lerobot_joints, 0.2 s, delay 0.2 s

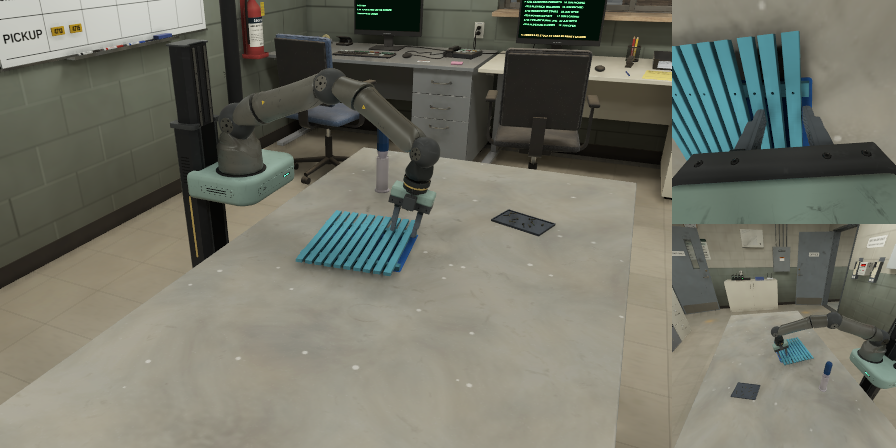R joints 3 63 -24 55 16 77 61, 667 -161 33, -21 -2 -98, 97 12 -21, 47. Torso joints 431. Base. Camera 1151 -1533 725, -41 81 -42, 90 44 -2
{"j1.pos": 2.6, "j2.pos": 62.6, "j3.pos": -23.5, "j4.pos": 55.2, "j5.pos": 16.4, "j6.pos": 76.7, "j7.pos": 61.3, "grip.pos": 42, "t1.pos": 430.8, "forward.pos": 0.0, "left.pos": 0.0, "turn_left.pos": 0.0}

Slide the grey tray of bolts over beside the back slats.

{"j1.pos": 2.8, "j2.pos": 61.8, "j3.pos": -22.1, "j4.pos": 52.1, "j5.pos": 14.8, "j6.pos": 79.5, "j7.pos": 55.1, "grip.pos": 43, "t1.pos": 430.8, "forward.pos": 0.0, "left.pos": 0.0, "turn_left.pos": 0.0}
